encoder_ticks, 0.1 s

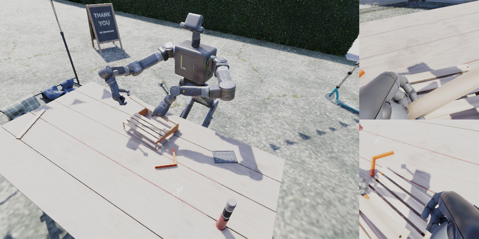R joints 71 23 -35 54 80 -100 20, 568 -155 214, -61 45 -65, 79 38 -48, 27, tips 16 17 107, 16 76 108, 6 44 74, -10 41 66, -21 39 59. L joints 93 38 -99 106 62 -52 97, 515 41 163, -11 -51 -86, -98 -11 18, 11, tips 17 -29 106, 18 -64 107, 6 -45 63, -10 -43 56, -22 -42 51. Torso joints 274. Base. Camera 1237 714 948, -64 -42 -65, -59 81 5
2861,2310,1645,2658,2959,915,2270,27,16,17,107,16,76,108,6,44,74,-10,41,66,-21,39,59,3106,2481,924,3249,2752,1457,3153,11,17,-29,106,18,-64,107,6,-45,63,-10,-43,56,-22,-42,51,274,0,0,2048

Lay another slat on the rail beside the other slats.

2895,2314,1590,2677,2913,882,2153,28,16,17,107,16,76,108,6,44,74,-10,41,66,-21,39,59,3144,2457,866,3295,2664,1392,3150,0,17,-35,103,19,-56,104,6,-45,63,-10,-43,56,-21,-42,50,271,0,0,2048
